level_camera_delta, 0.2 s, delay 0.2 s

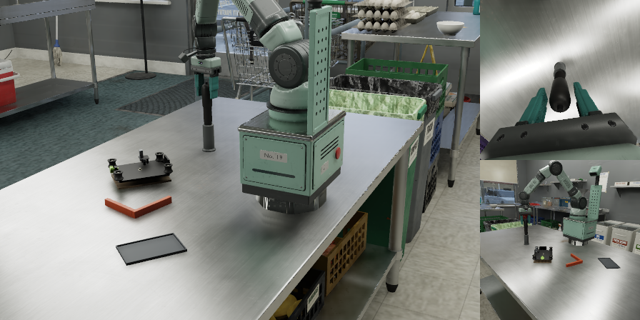R -119 511 2024, 0 100 0, -75 0 66, 52. Camera 713, -1 35 94, 100 2 0

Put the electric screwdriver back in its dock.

R499440500500500500500
